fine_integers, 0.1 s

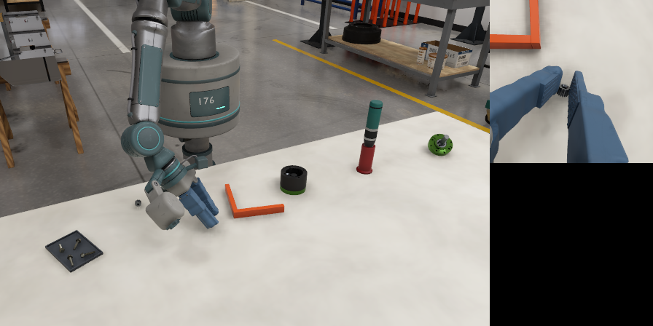R 664 -218 34, 33 47 -82, 83 -55 2, 14. Base. Camera 1380 -500 635, -77 40 -50, 46 89 1
66440,-21755,3360,-24276,-13112,-7832,1405,0,0,0

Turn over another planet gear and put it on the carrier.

66921,-22264,3294,-23377,-11759,-9747,942,2,-3,-1
